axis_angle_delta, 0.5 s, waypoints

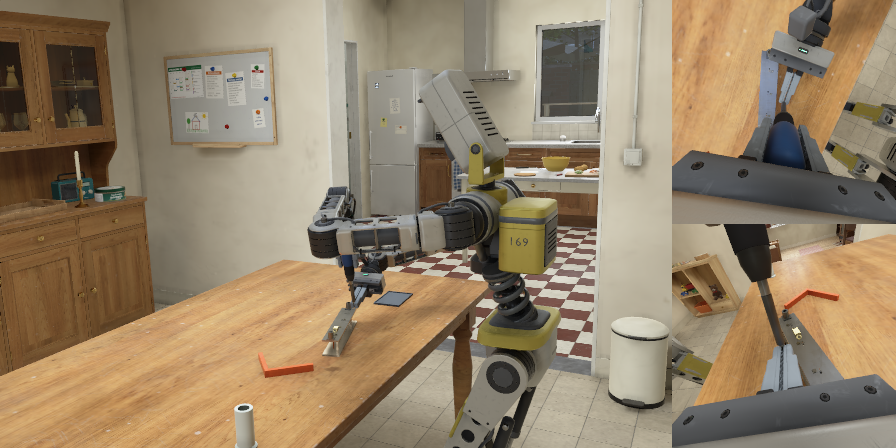R 451 -25 867, -8 91 -41, 100 8 0, 2. L 447 18 1004, 2 -24 -97, -98 -17 2, 36. Base. Camera -454 1612 1481, 50 -85 -19, -87 -50 -4

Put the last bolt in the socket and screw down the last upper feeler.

right position: 0.0 0.0 0.0; rotation: 0.97 -0.23 0.01 0.2; gripper: 0.0
left position: 0.1 -0.2 -1.0; gripper: 2.7
base: 0.0 0.0 0.0
